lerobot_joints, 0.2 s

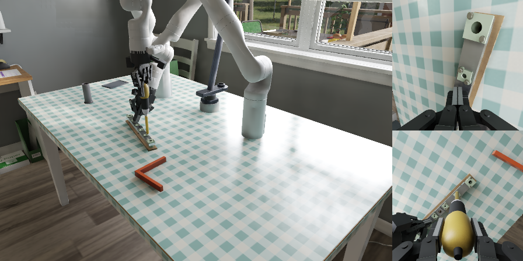R joints 32 41 -33 68 22 76 58, 431 92 988, 1 1 -100, 85 53 2, 36. L joints 84 44 29 113 28 15 -1, 396 -48 815, 50 0 -87, -87 0 -50, 0. Camera 981 1032 1339, -59 -68 -44, -76 65 -1
{"right_j1.pos": 32.1, "right_j2.pos": 41.3, "right_j3.pos": -33.5, "right_j4.pos": 67.6, "right_j5.pos": 22.2, "right_j6.pos": 76.1, "right_j7.pos": 58.5, "right_grip.pos": 42, "left_j1.pos": 84.0, "left_j2.pos": 43.7, "left_j3.pos": 29.2, "left_j4.pos": 112.9, "left_j5.pos": 27.7, "left_j6.pos": 15.2, "left_j7.pos": -0.6, "left_grip.pos": 0}

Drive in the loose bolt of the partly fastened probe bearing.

{"right_j1.pos": 31.8, "right_j2.pos": 41.8, "right_j3.pos": -33.4, "right_j4.pos": 68.2, "right_j5.pos": 22.1, "right_j6.pos": 75.5, "right_j7.pos": 58.5, "right_grip.pos": 31, "left_j1.pos": 83.9, "left_j2.pos": 45.2, "left_j3.pos": 29.3, "left_j4.pos": 112.8, "left_j5.pos": 27.6, "left_j6.pos": 13.9, "left_j7.pos": -1.0, "left_grip.pos": 0}
